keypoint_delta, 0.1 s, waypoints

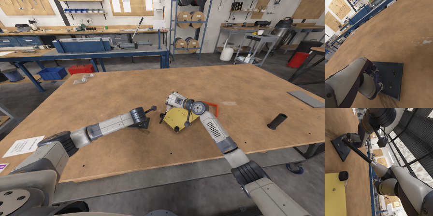R 44 436 551, -24 56 79, -89 -44 5, 0, tips 35 64 103, 20 38 68, 5 37 68, -9 33 63, -22 31 61. L -160 572 480, 3 100 8, 57 4 -82, 0, tips 18 -40 106, 19 -53 108, 6 -45 64, -10 -43 57, -22 -42 52. Base. Head 12 42. Camera 581, 0 67 74, 100 0 0

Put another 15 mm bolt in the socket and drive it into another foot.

R501499500499501499499501499t499501499i500509490m500509491r499510488l500508485 L495474496498500500498500500t501495498i501505497m500500499r500499499l500500500 B500500500 E496500
